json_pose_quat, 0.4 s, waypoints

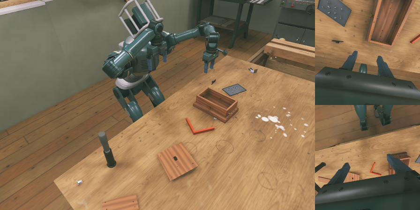R 324 -138 338, 0 0 -100, 0 100 0, 110. L 483 171 225, -1 0 -100, -2 -100 0, 58. Base. Camera 1052 -873 905, -54 54 -65, 73 69 -5
{"right": {"position": [0.324, -0.138, 0.338], "rotation": [0.001, 0.000, 1.000, 0.000], "gripper": 0.110}, "left": {"position": [0.483, 0.171, 0.225], "rotation": [0.001, 1.000, -0.010, -0.004], "gripper": 0.058}, "base": [0.000, 0.000, 0.000]}

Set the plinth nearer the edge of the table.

{"right": {"position": [0.324, -0.138, 0.339]}, "left": {"position": [0.579, 0.163, 0.137], "rotation": [0.001, 1.000, -0.020, 0.003], "gripper": 0.033}}
